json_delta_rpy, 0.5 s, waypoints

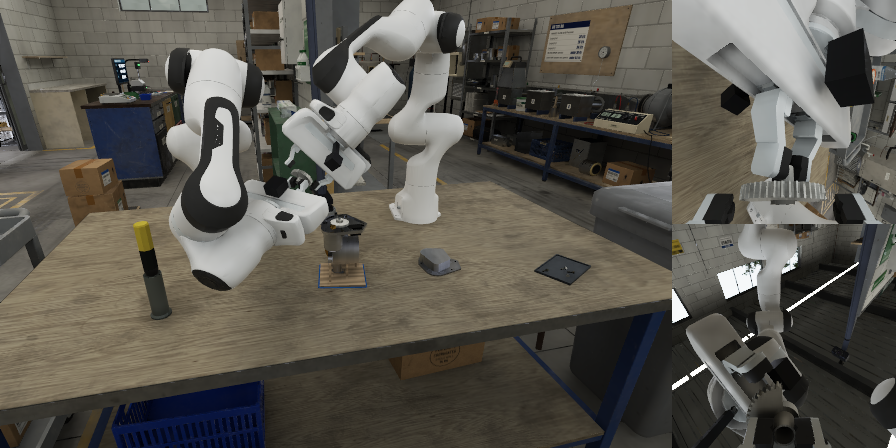R 527 -150 1076, -68 64 36, -66 -75 6, 13. L 507 -131 1094, 0 -71 -71, 0 -71 71, 63. Camera 1310 -239 1325, -89 20 -40, 22 98 -1

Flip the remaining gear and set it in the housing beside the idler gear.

{"right": {"position": {"x": -0.1, "y": -0.1, "z": 0.1}, "rotation": {"roll": 0.0, "pitch": -0.1, "yaw": 0.0}, "grip": 0.00}, "left": {"grip": 0.68}}
